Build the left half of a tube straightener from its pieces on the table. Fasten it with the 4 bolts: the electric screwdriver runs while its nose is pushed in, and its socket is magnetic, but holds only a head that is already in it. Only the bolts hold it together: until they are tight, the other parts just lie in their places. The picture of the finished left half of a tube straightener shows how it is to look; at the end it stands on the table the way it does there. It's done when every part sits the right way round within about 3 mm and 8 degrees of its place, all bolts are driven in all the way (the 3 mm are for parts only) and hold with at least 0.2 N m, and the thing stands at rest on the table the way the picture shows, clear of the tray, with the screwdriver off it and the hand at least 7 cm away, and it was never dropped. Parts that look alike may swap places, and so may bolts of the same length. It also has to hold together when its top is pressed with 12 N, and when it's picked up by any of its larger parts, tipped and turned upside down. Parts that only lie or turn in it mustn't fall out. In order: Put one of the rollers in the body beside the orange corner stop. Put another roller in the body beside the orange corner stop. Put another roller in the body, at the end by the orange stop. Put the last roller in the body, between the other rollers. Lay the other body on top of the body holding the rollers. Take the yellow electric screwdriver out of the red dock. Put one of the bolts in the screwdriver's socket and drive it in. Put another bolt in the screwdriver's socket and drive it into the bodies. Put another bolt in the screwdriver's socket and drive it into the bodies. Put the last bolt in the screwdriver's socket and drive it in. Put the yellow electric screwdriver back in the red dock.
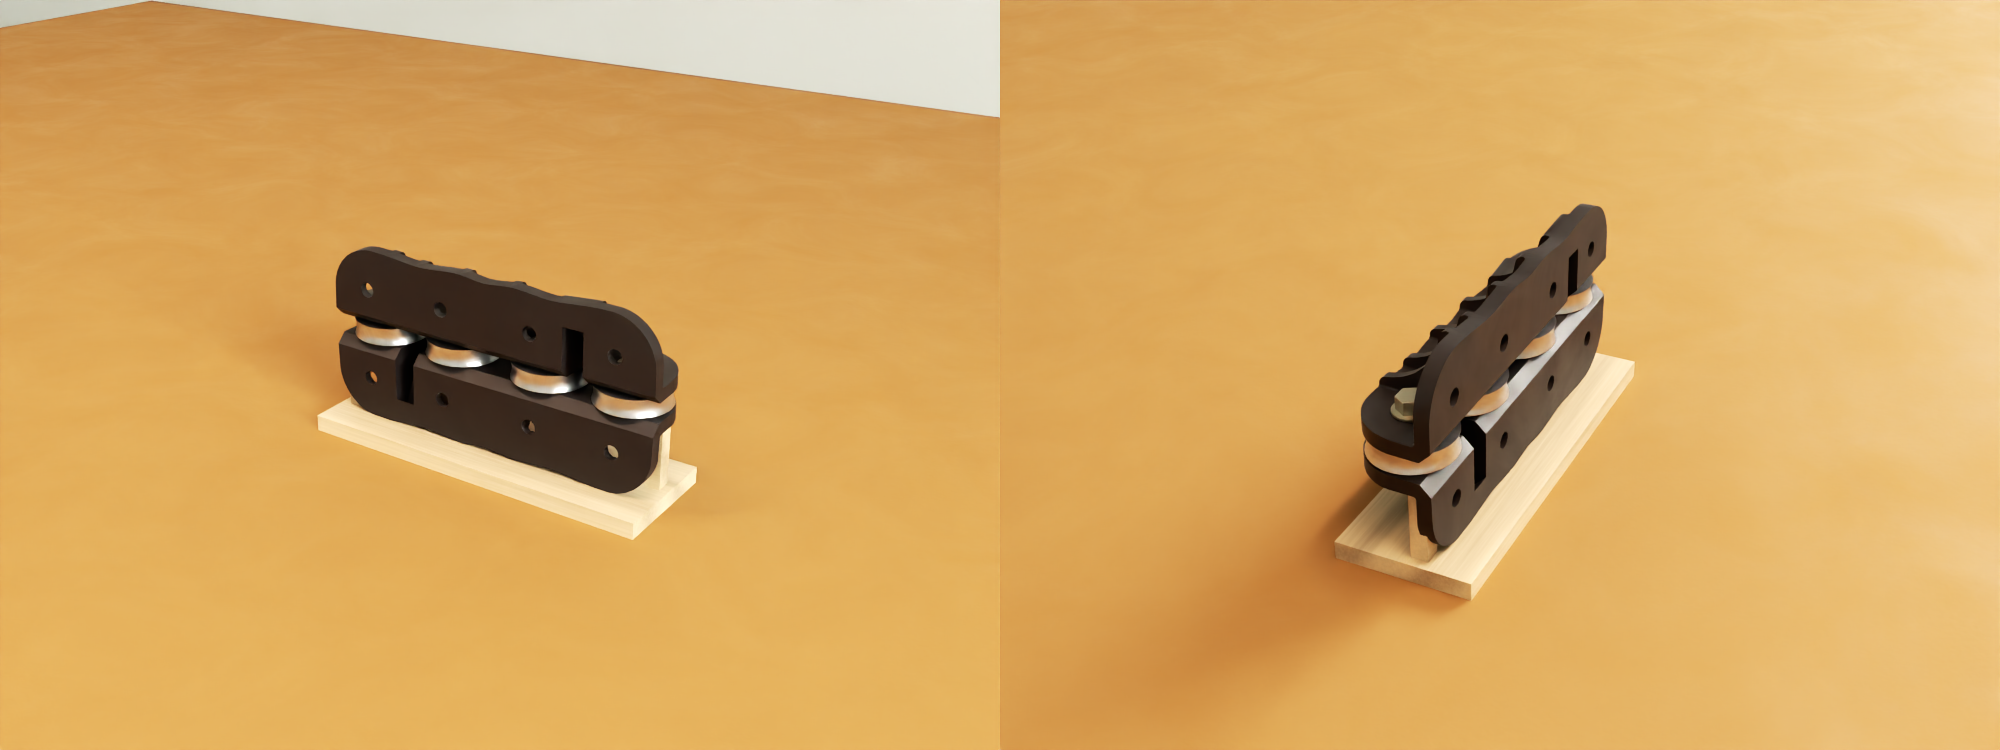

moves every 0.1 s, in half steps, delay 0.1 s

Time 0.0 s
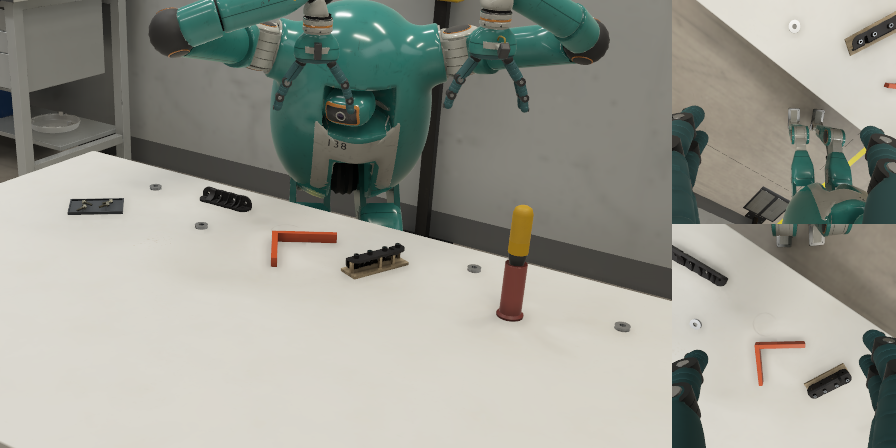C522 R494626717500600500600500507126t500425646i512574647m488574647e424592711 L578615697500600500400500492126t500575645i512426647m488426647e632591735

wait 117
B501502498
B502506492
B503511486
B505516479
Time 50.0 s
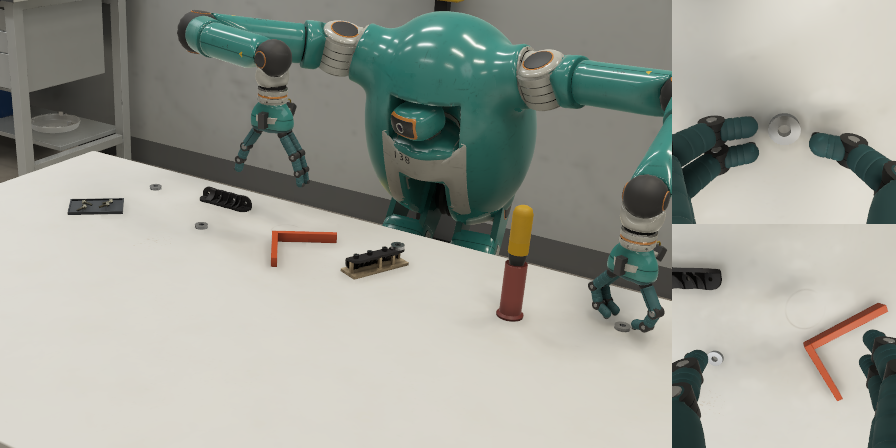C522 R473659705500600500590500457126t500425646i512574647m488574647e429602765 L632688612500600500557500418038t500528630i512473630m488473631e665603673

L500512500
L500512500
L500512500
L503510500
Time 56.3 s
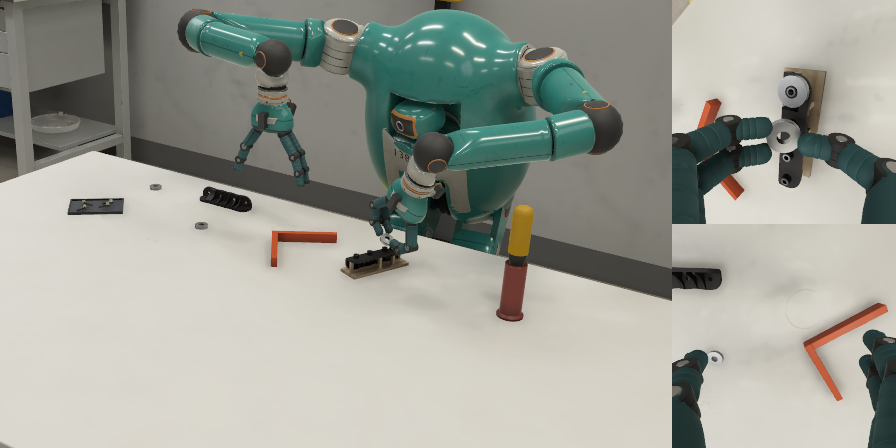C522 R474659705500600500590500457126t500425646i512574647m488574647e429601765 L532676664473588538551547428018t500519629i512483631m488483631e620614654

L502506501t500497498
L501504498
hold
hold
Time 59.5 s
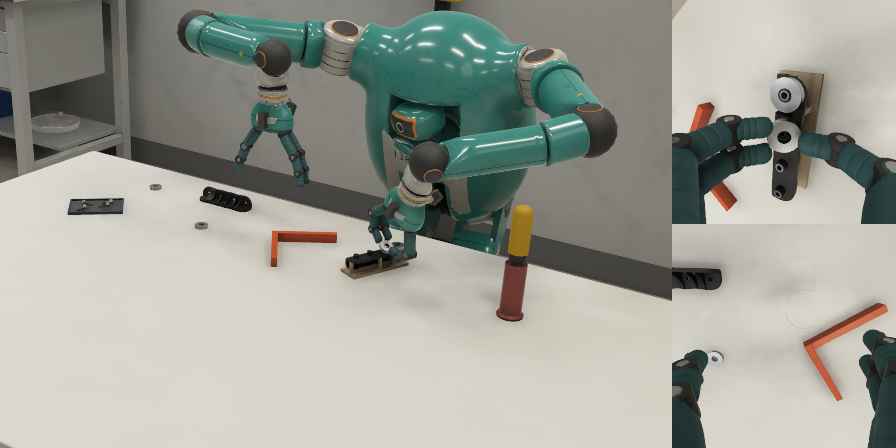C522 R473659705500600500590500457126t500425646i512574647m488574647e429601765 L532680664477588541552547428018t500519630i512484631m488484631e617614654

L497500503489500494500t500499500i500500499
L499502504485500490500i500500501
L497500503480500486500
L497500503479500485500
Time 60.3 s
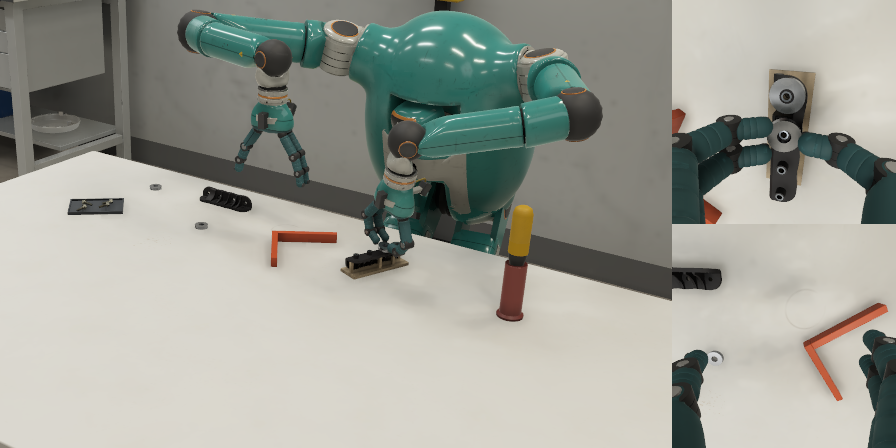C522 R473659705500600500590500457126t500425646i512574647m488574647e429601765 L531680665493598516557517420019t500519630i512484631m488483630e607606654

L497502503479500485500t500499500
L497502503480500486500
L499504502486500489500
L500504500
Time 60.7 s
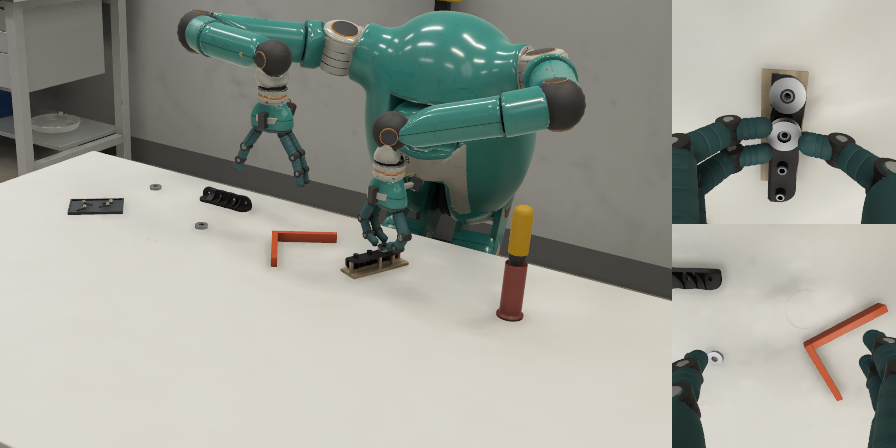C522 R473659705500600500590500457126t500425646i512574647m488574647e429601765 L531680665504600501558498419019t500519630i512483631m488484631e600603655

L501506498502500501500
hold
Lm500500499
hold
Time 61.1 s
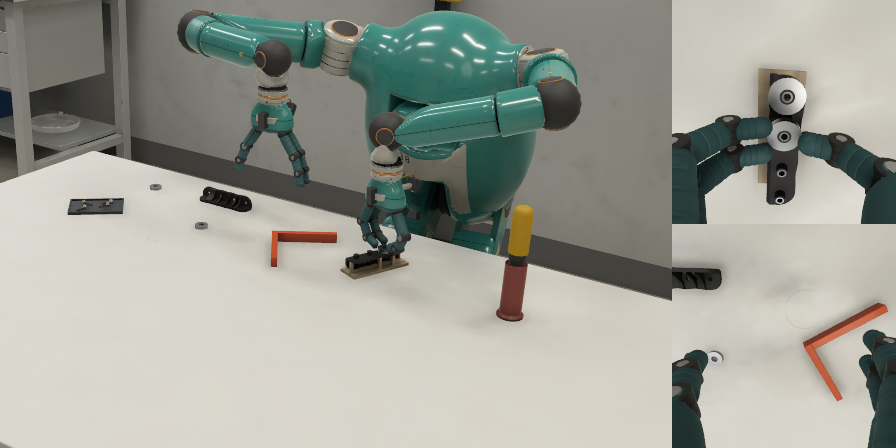C522 R474659705500600500590500457126t500425646i512574647m488574647e429601765 L531681665504600500558498419018t500519630i512483631m488484631e600603655

Li500501500
hold
Lt500504499i500495500m500495500
Lt500512499i500486500m500488500
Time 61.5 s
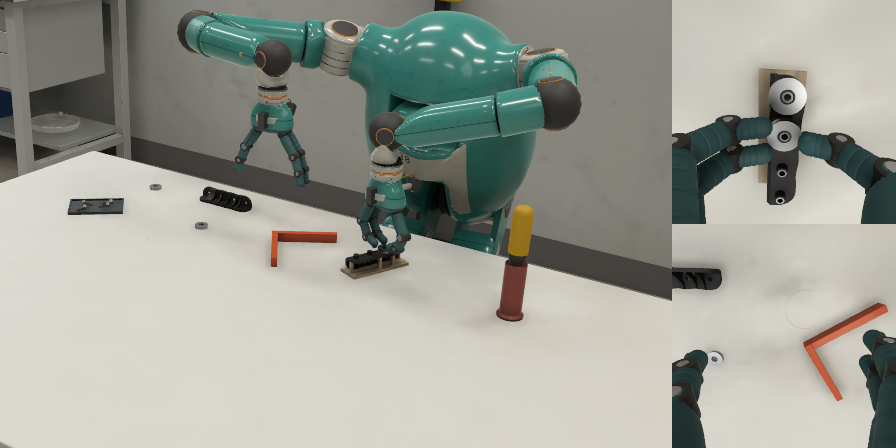C522 R473659705500600500590500457126t500425646i512574647m488574647e429601765 L531681665504600500558498419019t500519630i512483631m488484630e601603655

hold
Lt500507500i500492500
Lt500502501
hold
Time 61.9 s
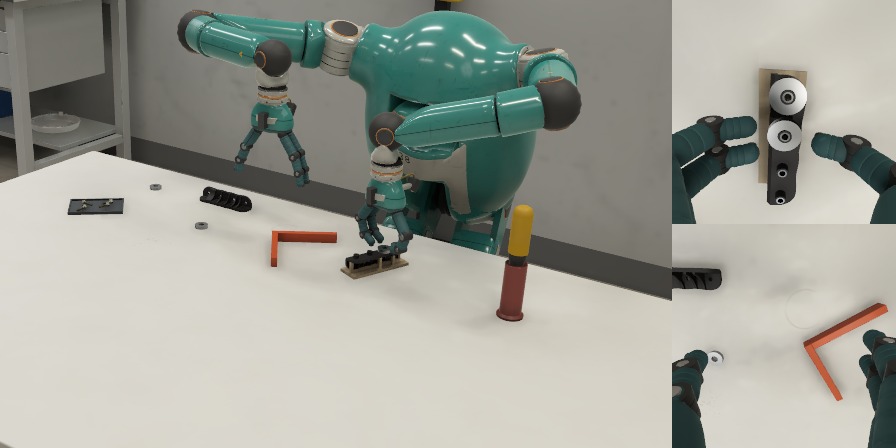C522 R473659705500600500590500457126t500425646i512574647m488574647e429601765 L531681665504600500558498419042t500530629i512471631m488472631e601603655

Lt500499500
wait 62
R500496500 L499496502
R500490500t500501500i500499500m500499500 L499488502
R493488499500504500500t500509500i500491500m500491500 L504476501
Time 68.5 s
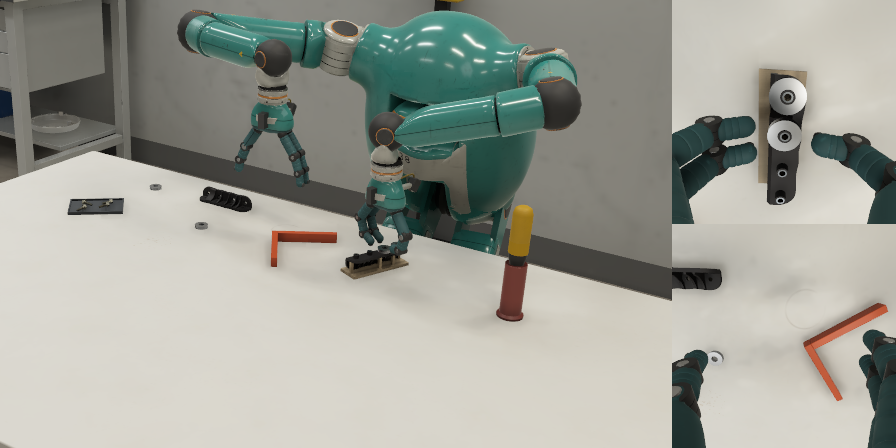C522 R474658705500600500590500457126t500425646i512574647m488574647e429601765 L531680665504600500558498419041t500529629i512471631m488472631e600603655

R481492498500508500500t500512500i500488500m500488500 L514466499
R466506498500516500500t500511500i500489500m500489500 L532460498
R449524500500524500500t500508499i500490499m500490499 L554460500
R438542501500528500500t500506500i500489500m500489500 L576466502e577468500
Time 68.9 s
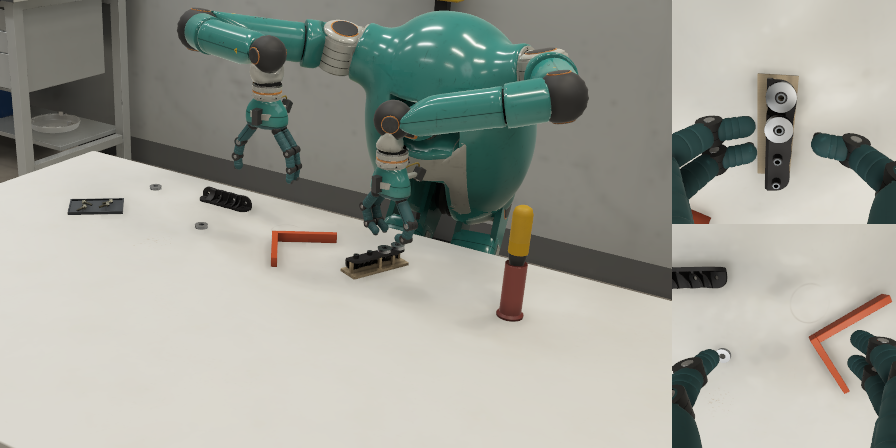C522 R468658705500600500586500449106t500438646i512561647m488561647e429601769 L536673665504600500558498419041t500529629i512471631m488472631e608598655

R432556502500532500500t500506500i500489500m500489500 L587474501500500500500
R429564499500536500500t500506500i500488500m500488500 L594480501502500501500
R424562495499536502500t500507500i500489496m500489496 L595482500500500503500
R431564496499532502500t500508499i500489491m500489491e498514512 L598486500
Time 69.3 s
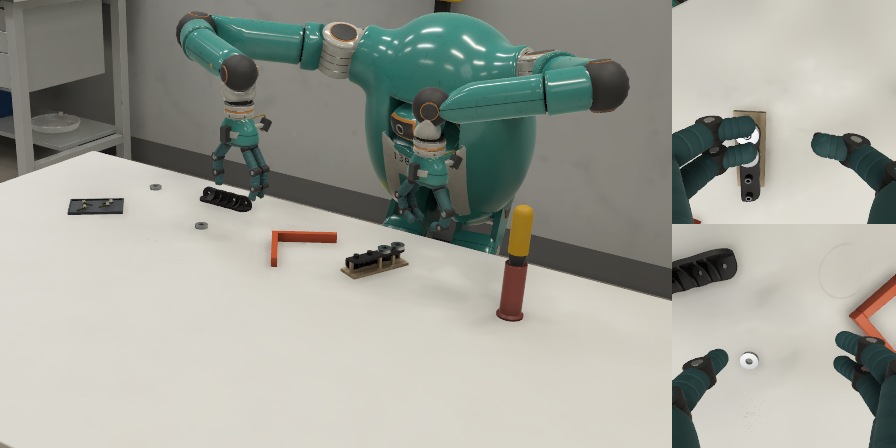C522 R451672704500600500569500427082t500446646i512545646m488545646e427605775 L557667665502600500558499419041t500529629i512471631m488472631e629594657

R444562496500526500500t500508500i500487485m500487485 L597486501
R461556497500518500500t500509497i500488488m500488488 L597482501500500500500
R479550501500510500500t500509493i500490492m500490492 L600480501
R490528500499506502500t500509490i500497497m500497497 L600472501500500500500
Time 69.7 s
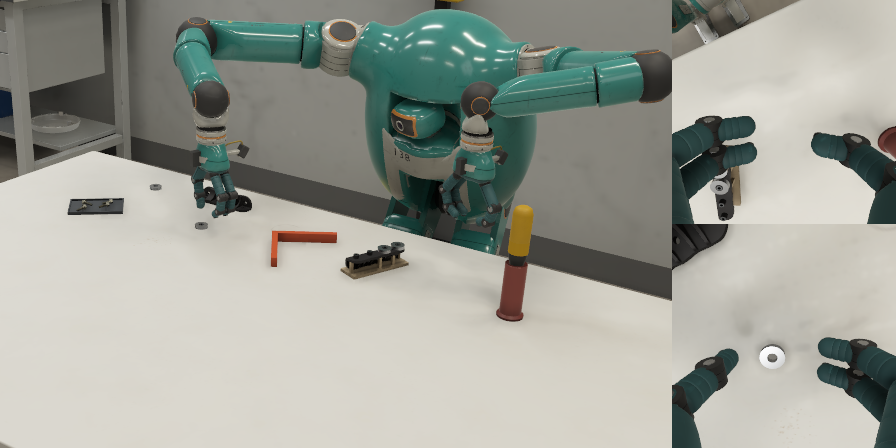C522 R442683704501600501558500419058t500455644i512531632m488531632e427609775 L576664665501600500558499419041t500529629i512471631m488472631e651590666

R497516500t500513487i500497499m500497499 L600478504502500501500
R500508500t500511490 L591484502
Rt500508497 L577488500500500500500
Rt500504503i500493498m500493498 L557490500
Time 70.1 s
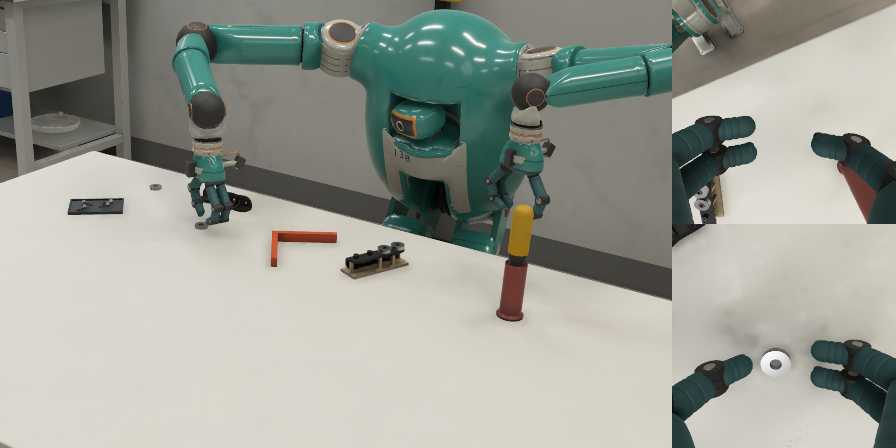C522 R442686704500600500557500417040t500470630i512527631m488527631e427610775 L596660666500600500558500419041t500529629i512471631m488472631e670588681

Rt500510500i500487495m500487495 L537494502
R498500499t500516493i500485493m500485493 L519498502
Rt500498497i500505502m500505502 L507500501
Ri500511504m500511504
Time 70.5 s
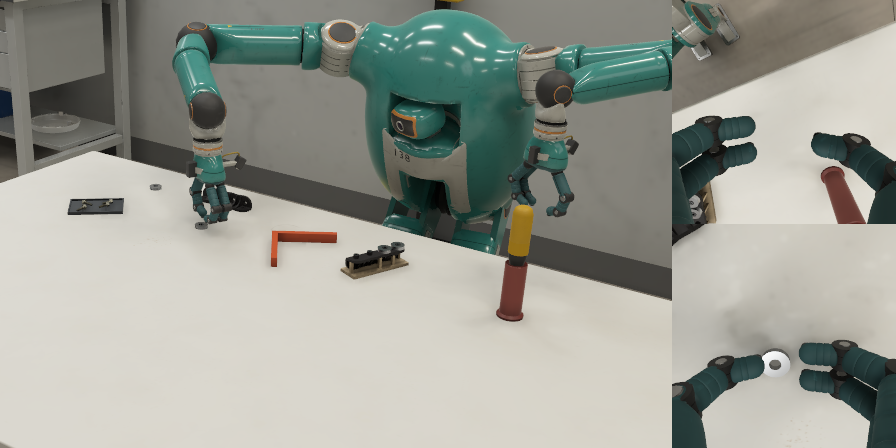C522 R442686704500600500557500418016t500482629i512515625m488515625e427610775 L603659666500600500558500419041t500529629i512471631m488472631e674588686

hold
hold
hold
hold
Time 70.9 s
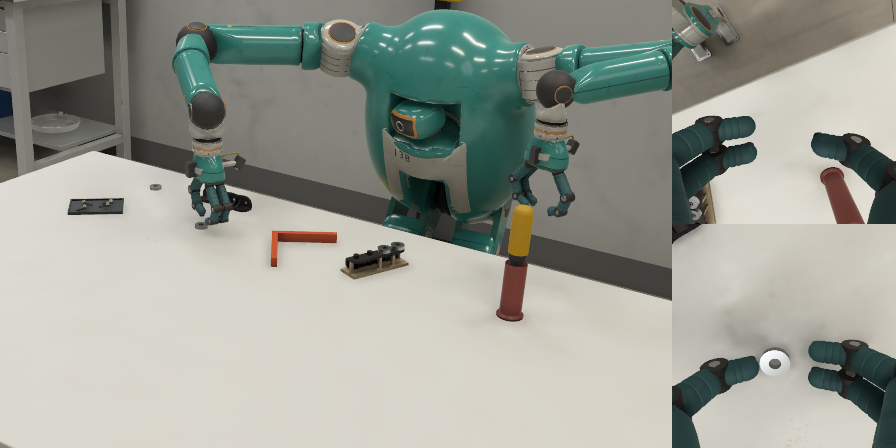C522 R442686704500600500557500418038t500472630i512527630m488527630e427610775 L603659666500600500558500419041t500529629i512471631m488472631e674588686

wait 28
R499502502
R493504502
R487506503
R486506501
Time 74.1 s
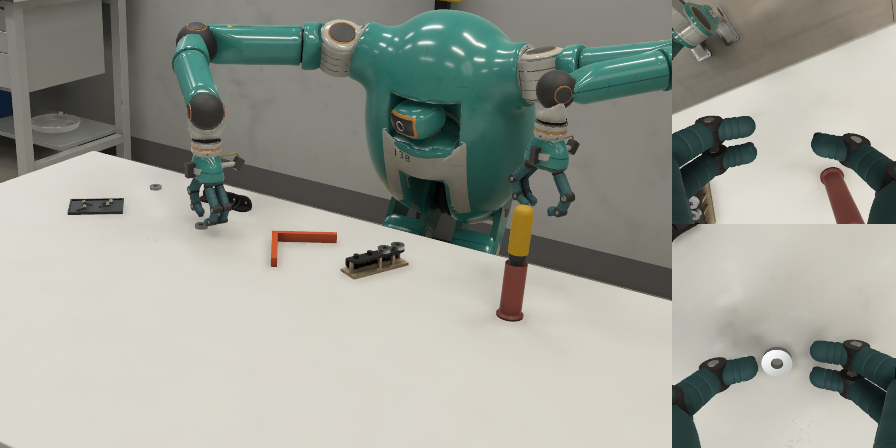C522 R440687704500600500557500418038t500472630i512527630m488527630e427610775 L603659666500600500558500419041t500529629i512471631m488472631e674588686

R489504501
R494502501
hold
hold
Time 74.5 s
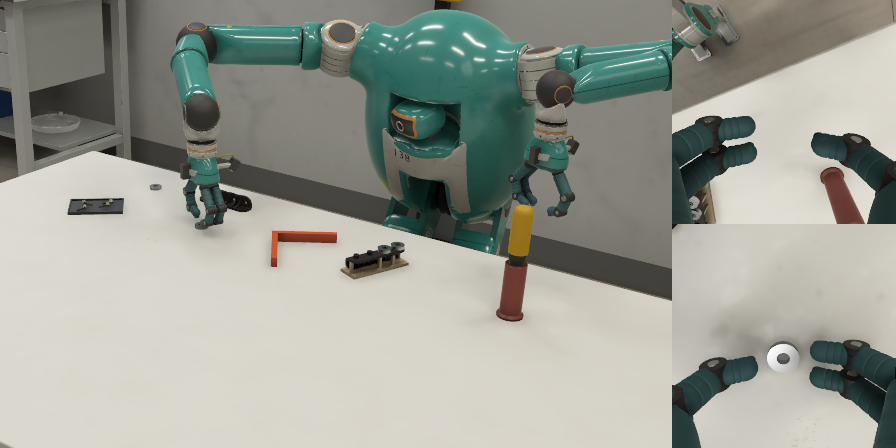C522 R439688704500600500557500418038t500472630i512527630m488527630e427611776 L603659666500600500558500419041t500529629i512471631m488472631e674588686

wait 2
R500502500
R497506500
R497508500
R500510500
R500510500
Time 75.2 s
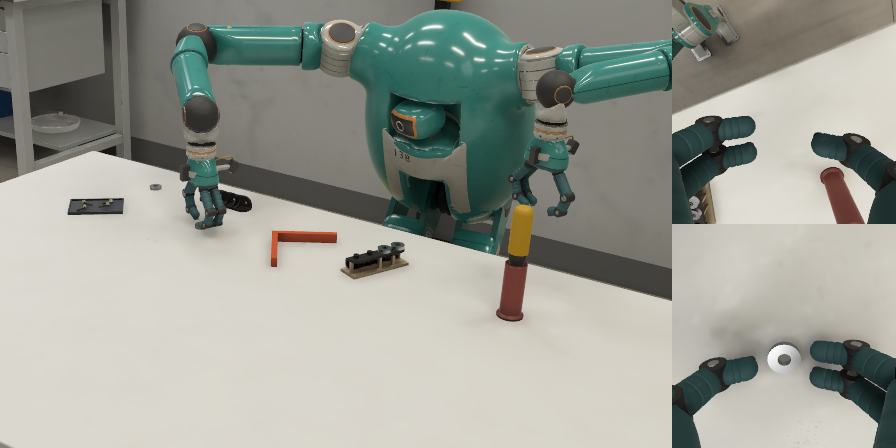C522 R438689704500600500557500418038t500472630i512527630m488527630e427611775 L603659666500600500558500419041t500529629i512471631m488472631e674588686

R500510500
R500510500
R500510500
R498508499
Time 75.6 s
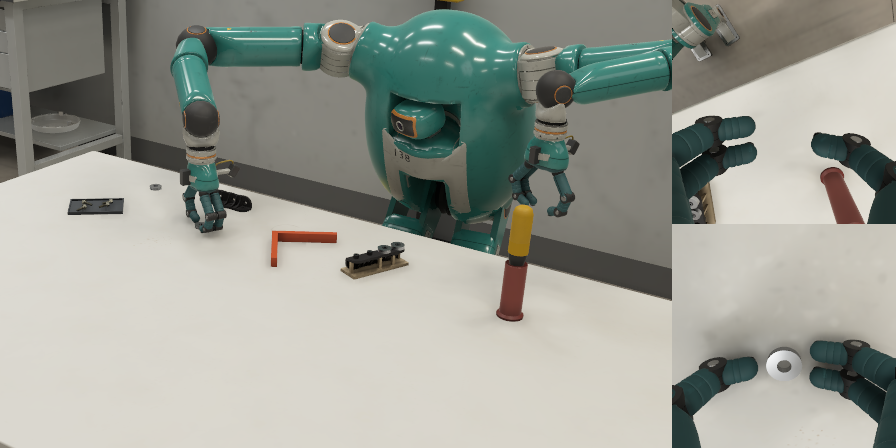C522 R438691704500600500557500418038t500472629i512527630m488527630e427612775 L603658666500600500558500419041t500529629i512471631m488472631e674588686

R500500500
Ri500500501m500500501
hold
hold
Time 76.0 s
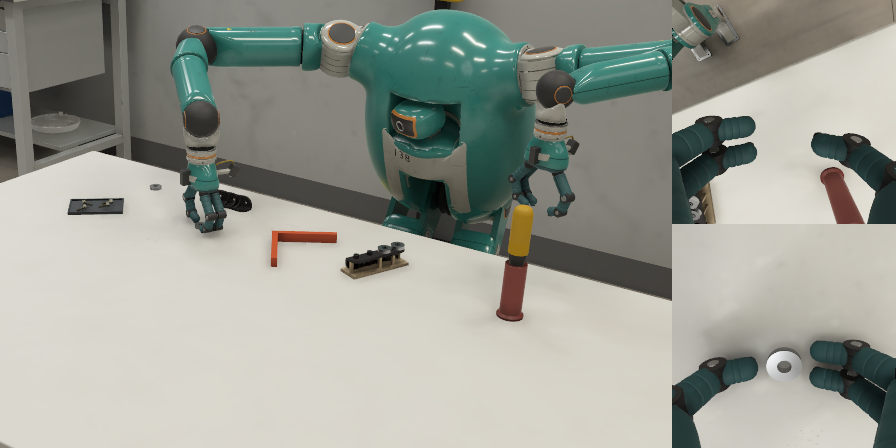C522 R439691704500600500557500418038t500472630i512527631m488527631e427612775 L603659666500600500558500419041t500529629i512471631m488472631e674588686

Rt500501500
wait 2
R498500499t500507500i500493500m500493500
R498498499t500512500i500488500m500488500
R500496500i500488500m500488500
Rt500508500i500495500m500495500
Rt500495499i500500499m500499499
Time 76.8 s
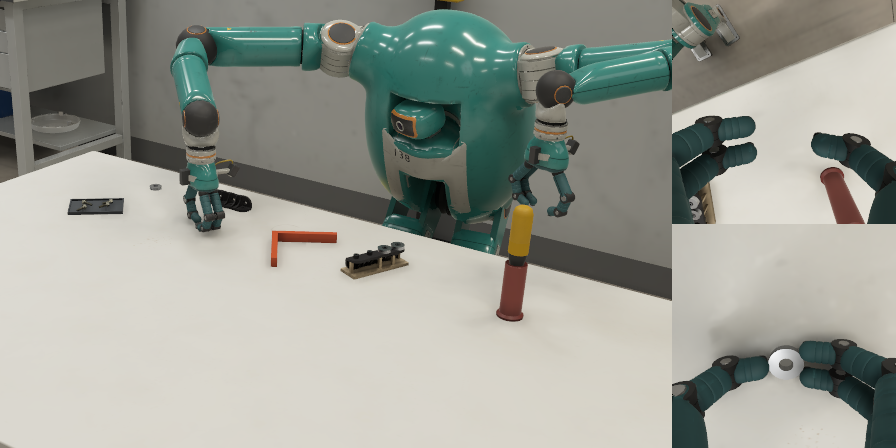C522 R438690704500600500557500418019t500481630i512517631m488518632e427612775 L603659666500600500558500419041t500529629i512471631m488472631e674588686

Rt500497498i500498498m500498498
Rt500498498i500497498m500497498
Rt500502499i500496499m500495499
Rt500503499i500496499
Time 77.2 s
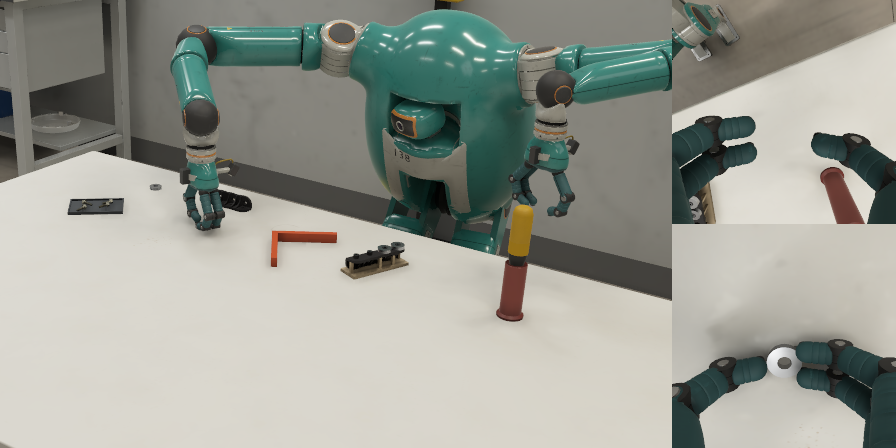C522 R438690704500600500557500418020t500479629i512516630m488516630e427612775 L603659666500600500558500419041t500529629i512471631m488472631e674588686

Rt500503499
Rt500504499i500496499m500496499
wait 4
Rm500496498
hold
R500494500
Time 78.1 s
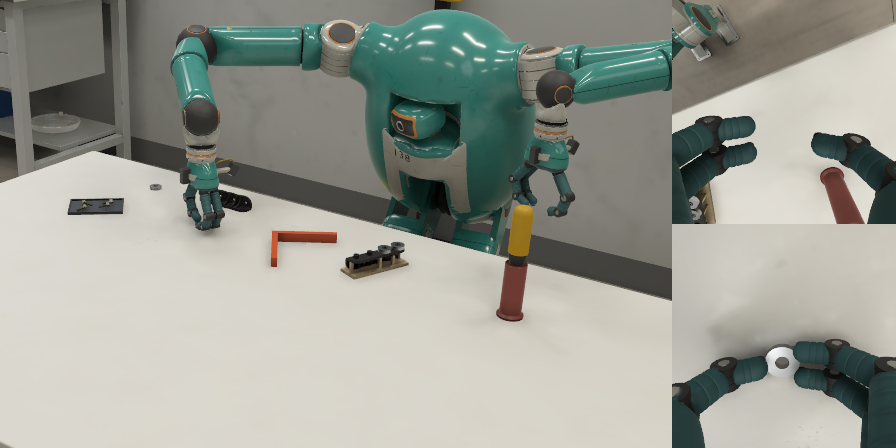C522 R438690704500600500557500418019t500479629i512515630m488515631e427612775 L603659666500600500558500419041t500529629i512471631m488472631e674588686

R501484498
R511468493498500499500
R520454488497500497500
R538446479494500495500
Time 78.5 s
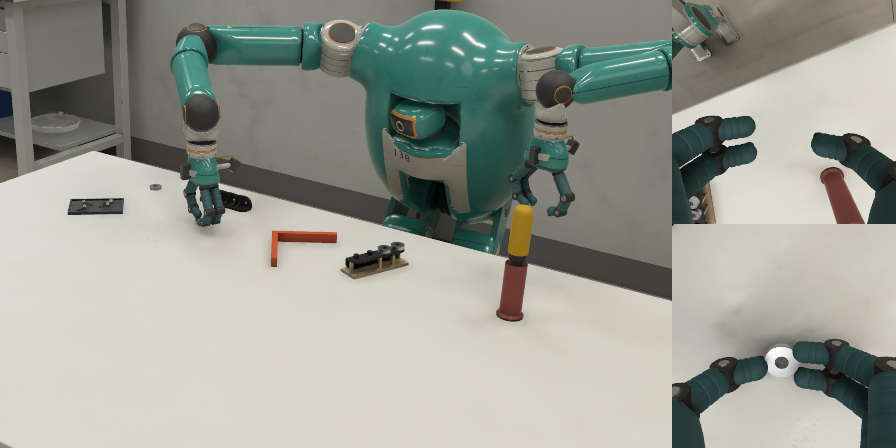C522 R440685703501600499557499418019t500479629i512514630m488515631e427610775 L603659666500600500558500419041t500529629i512471631m488472631e674588686

R554444472489500494500
R566454463488500493500
R572466455489500491500
R581480450488500490500
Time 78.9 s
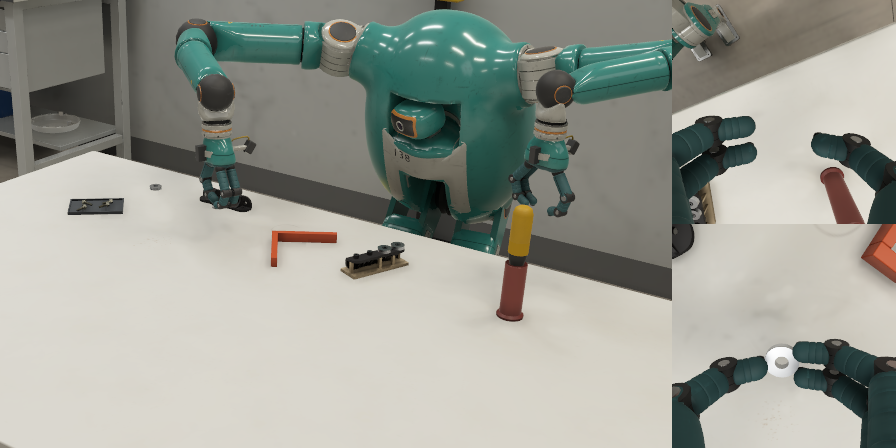C522 R452675696505600492556490418019t500479629i512514630m488515631e428609771 L603658666500600500558500419041t500529629i512471631m488472631e674588686

R591490448488500490500e511510452
R593498449486500491500
R590502446486500491500
R589502444486500489500
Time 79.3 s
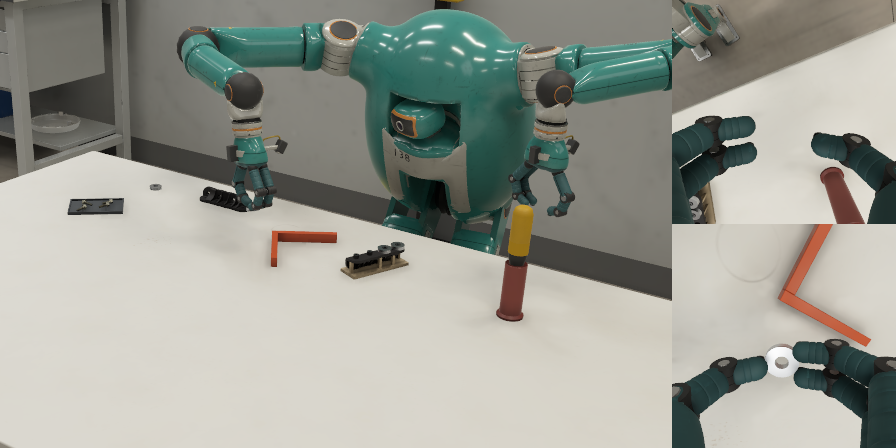C522 R471673685512598483555479419019t500479629i512514630m488515631e431612760 L603659666500600500558500419041t500529629i512471631m488472631e674588686

R589498441486500489500
R591500442485500490500
R592502443486500491500i500497499e532520438
R592504446486500491500
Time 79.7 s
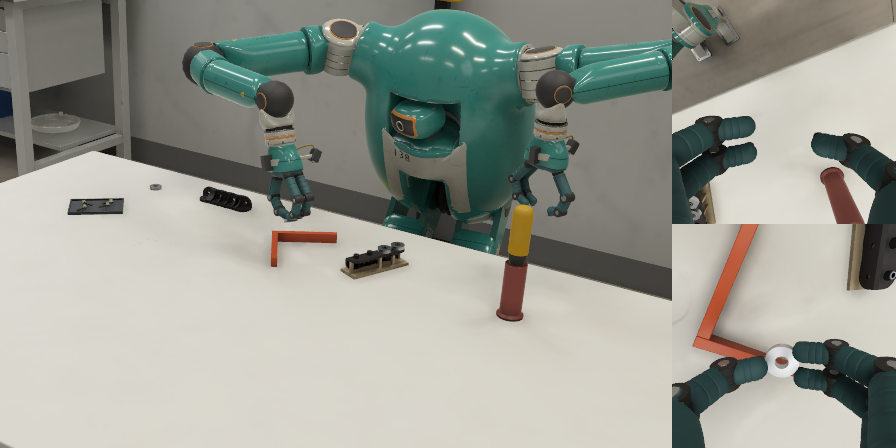C522 R491673672519594473553467422019t500479629i512514630m488515631e437618747 L603659666500600500558500419041t500529629i512471631m488472631e674588686

R590502446486500491500
R583504451486500491500
R572508455488500493500
R553512466492500494500
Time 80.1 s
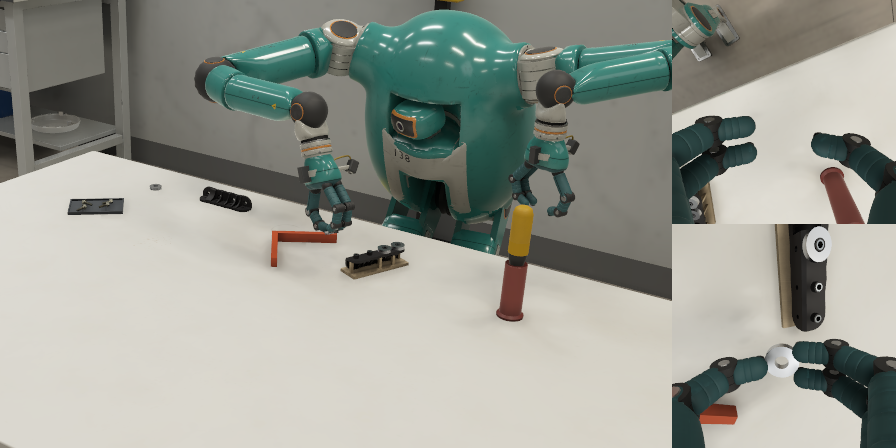C522 R510674661524590464551457426018t500479630i512514630m488515631e445623735 L603659666500600500558500419041t500529629i512471631m488472631e674588686

R534512476495500496500
R517512488497500497500
R508510493
R503508497
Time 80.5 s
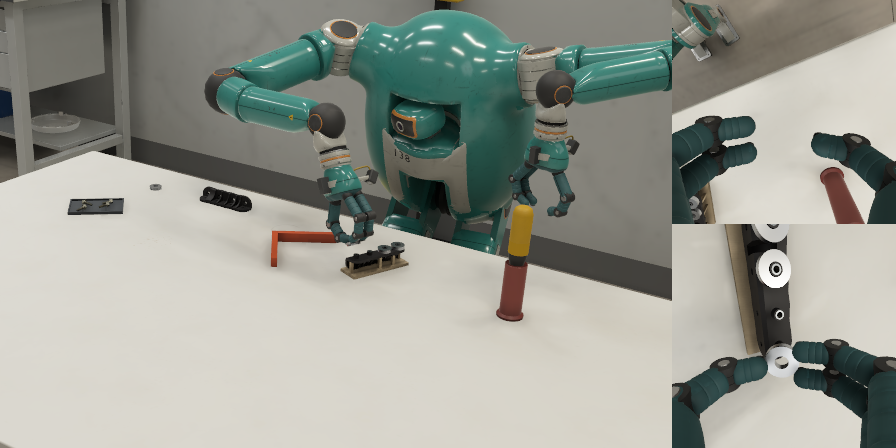C522 R516676656527588462550453427018t500479630i512514630m488515631e448626732 L603659666500600500558500419041t500529629i512471631m488472631e674588686

R500508500
R500506500
hold
R500500500
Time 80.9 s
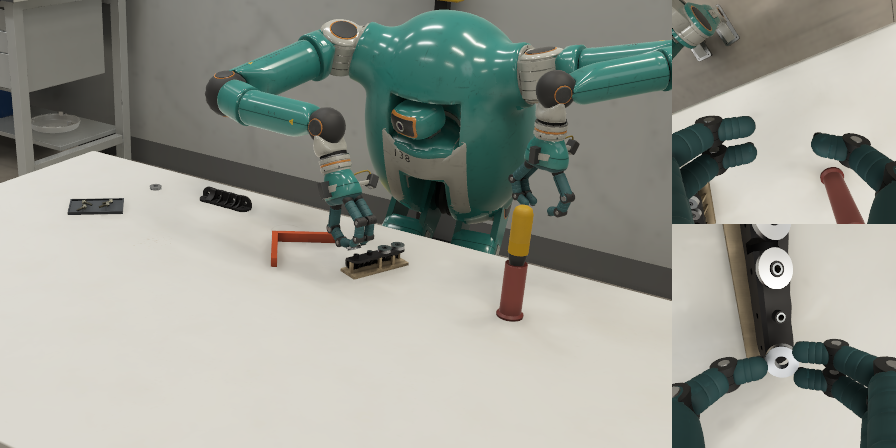C522 R517677656527588461550453427018t500479630i512514630m488515631e449627732 L603659666500600500558500419041t500529629i512471631m488472631e674588686

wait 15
R500502500
R501504498503500500500
R501506498507498498500
R503506497508498499500
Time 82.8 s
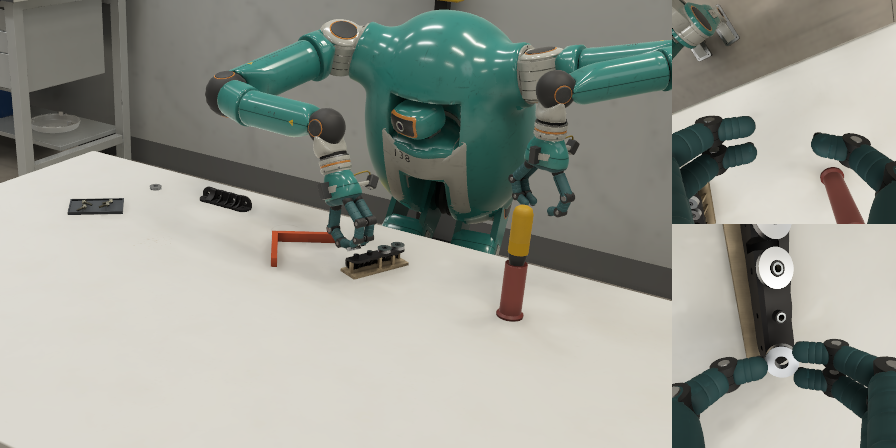C522 R517678656527589463550454427018t500479630i512514630m488515631e449627732 L603659666500600500558500419041t500529629i512471631m488472631e674588686

R503506497506500499500
R501504498
R500504500t500502499i500498499m500498499
R501502498502500501500t500499500i500499500m500499500
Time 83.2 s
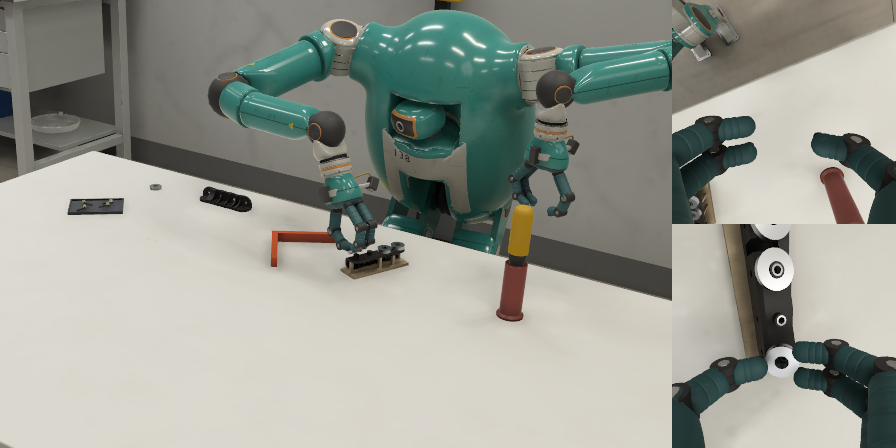C522 R517679656528590466550456425018t500479630i512514630m488515631e450627731 L603659666500600500558500419041t500529629i512471631m488472631e674588686

R501502496t500501500
R501500496503500503500t500501500e506490492
R503502497505500504500t500501500
R503500497508500506500
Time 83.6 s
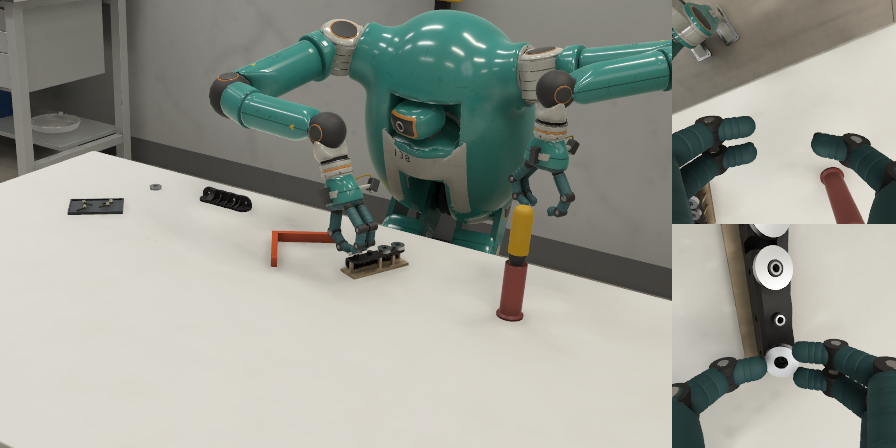C522 R517679655527591468550458424019t500479630i512514631m488514631e452626729 L603658666500600500558500419041t500529629i512471631m488472631e674587686

R503502497514500509500
R504498495517500511500
R503500497520500514500i500501500m500501500
R503502497521500515500
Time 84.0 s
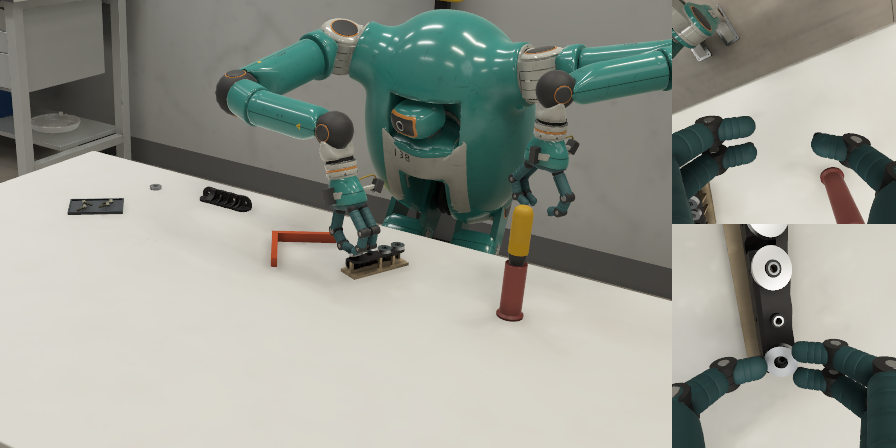C522 R518680655520595477553470421018t500479630i512514631m488514631e457623723 L603659666500600500558500419041t500529629i512471631m488472631e674588686

R503504497523500516500t500502499
R503502497523500516500t500501500
R503500497522500518500
R503500497522500518500
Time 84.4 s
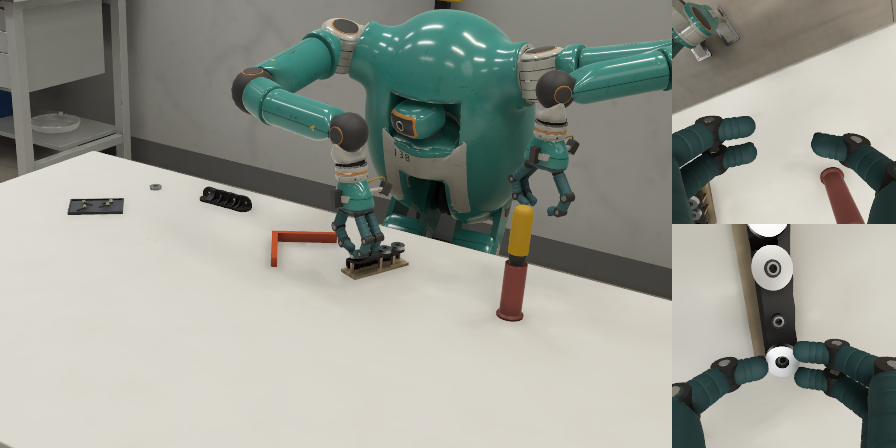C522 R518680654509599494555490417019t500480630i512515631m488515631e468620716 L603659666500600500558500419041t500529629i512471631m488472631e674588686

R503500497521500515500
R503502500518500512500
R501504498511500509500
R500506500502500501500
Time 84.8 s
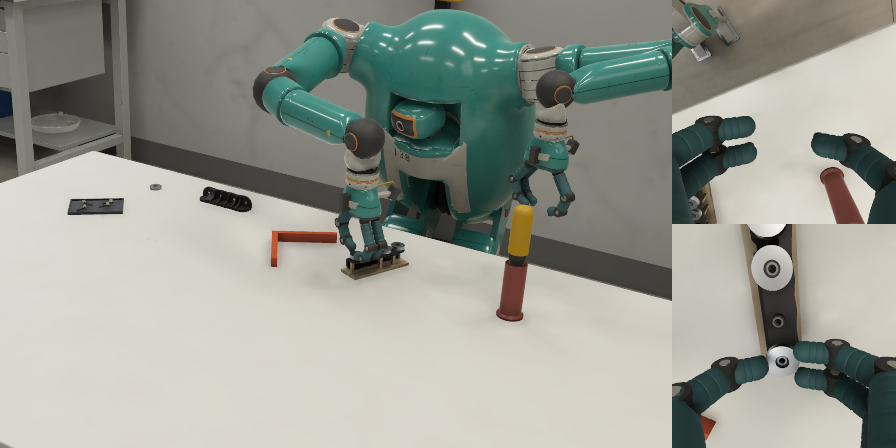C522 R518681654499600508555508417019t500480630i512515631m488516631e477618711 L603659666500600500558500419041t500529629i512471631m488472631e674588686

hold
hold
hold
hold
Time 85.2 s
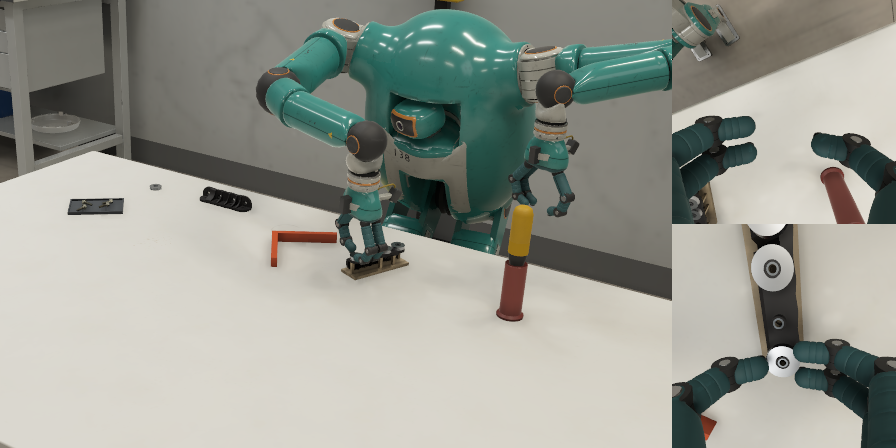C522 R518681654499600508556507417019t500480630i512515631m488516631e477619711 L603659666500600500558500419041t500529629i512471631m488472631e674588686

hold
hold
Rt500491501i500510500m500509500
Rt500486501i500513500m500513500
Rt500491500i500512500
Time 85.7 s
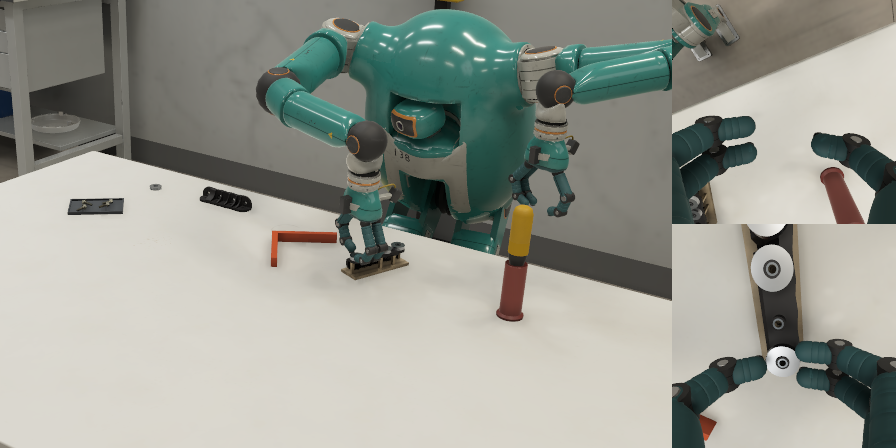C522 R518681654499600508556507417032t500473631i512522631m488522631e476619711 L603659666500600500558500419041t500529629i512471631m488472631e674588686

hold
Rt500501500
Rt500501500
Rt500501500
Rt500501499
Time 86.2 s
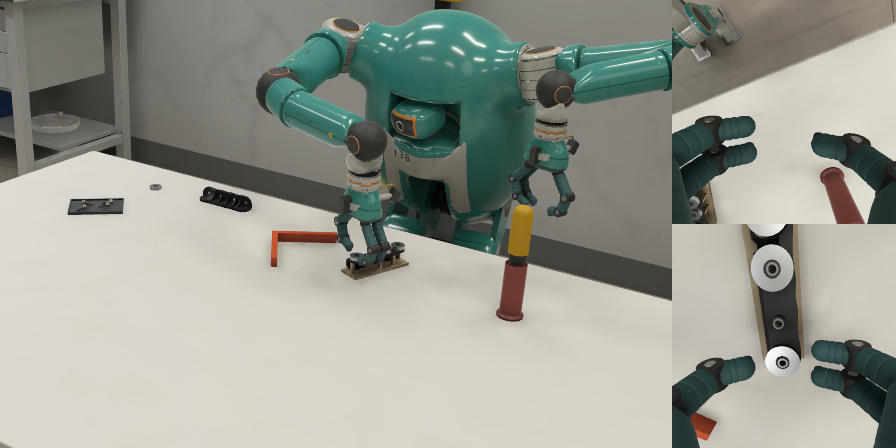C522 R518681654499600508555507417041t500470629i512528631m488528631e476619711 L603659666500600500558500419041t500529629i512471631m488472631e674588686

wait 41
R499498502
R497490500
R492482504t500501500i500499500m500499500
R483472515499504502500t500503499i500497499m500497499
R470468527497506500500t500505498i500496498m500495498e454478519
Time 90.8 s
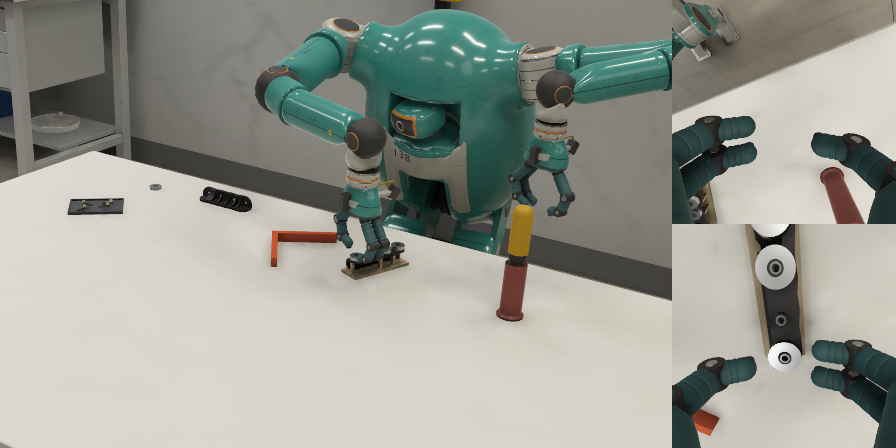C522 R517679655499600508555507417040t500471629i512528631m488528631e474617712 L603659666500600500558500419041t500529629i512471631m488472631e674588686

R453472542498508499500t500501500i500499500m500499500
R438482555500512500500t500499501
R429490566500514500500m500502501
R424494572500516500500
